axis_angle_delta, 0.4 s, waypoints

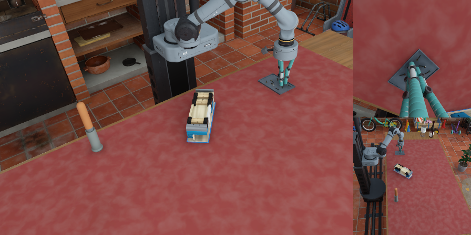R 481 304 15, 0 0 -100, 100 -5 0, 12. Base. Camera 1436 -639 906, -72 29 -63, 46 88 -13

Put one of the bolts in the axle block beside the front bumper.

position: 0.0 0.0 -0.3; gripper: 0.0
